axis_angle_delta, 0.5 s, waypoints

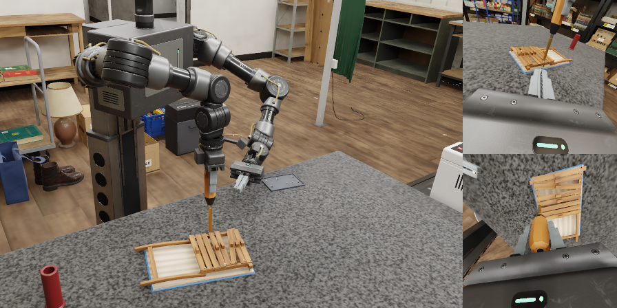R 493 -260 205, 0 0 -100, 74 -68 0, 31. L 489 -77 99, 17 -97 -16, -98 -17 0, 2. Base. Camera 1045 -1163 829, -43 79 -44, 87 50 5

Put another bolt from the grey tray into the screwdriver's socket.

right position: 0.1 0.1 0.1; rotation: 0.65 -0.46 -0.61 0.2; gripper: 0.0
left position: 0.0 0.0 0.0; gripper: 0.3
base: 0.0 0.0 0.0
